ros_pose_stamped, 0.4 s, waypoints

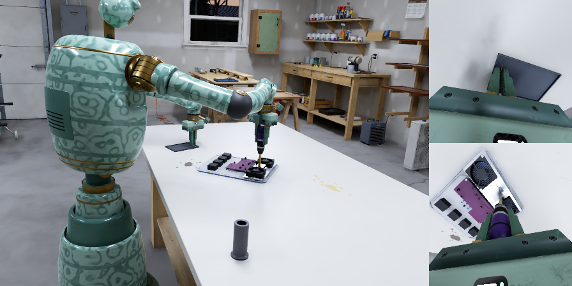R 503 -422 149, 0 0 -100, -7 -100 0, 32. L 577 47 19, 0 0 -100, -100 8 0, 6. Base. Camera -716 -1222 557, 73 63 -28, 66 -75 4
right_pose: {position: {x: 0.5025, y: -0.4222, z: 0.1490}, orientation: {x: -0.999, y: 0.033, z: -0.002, w: 0.002}}
right_gripper: {position: 0.0316}
left_pose: {position: {x: 0.5771, y: 0.0467, z: 0.0192}, orientation: {x: 0.677, y: -0.736, z: -0.001, w: 0.002}}
left_gripper: {position: 0.0062}
base: {forward: 0.0000, left: 0.0000, turn_left: 0.000}

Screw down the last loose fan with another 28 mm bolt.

right_pose: {position: {x: 0.5025, y: -0.4222, z: 0.1570}, orientation: {x: -0.999, y: 0.034, z: 0.000, w: 0.006}}
right_gripper: {position: 0.0001}
left_pose: {position: {x: 0.5772, y: 0.0459, z: 0.0181}, orientation: {x: 0.682, y: -0.731, z: -0.003, w: 0.000}}
left_gripper: {position: 0.0068}
base: {forward: 0.0002, left: 0.0005, turn_left: 0.001}
